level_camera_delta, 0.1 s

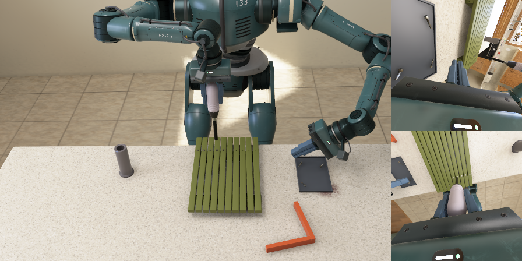R -14 741 1030, 1 100 0, -100 0 7, 34. L 226 923 976, -83 55 7, -54 -83 14, 2. Base. Camera 988, -5 64 77, 100 9 0

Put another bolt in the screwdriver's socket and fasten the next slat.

R500499500500500500467 L494499506528483506498
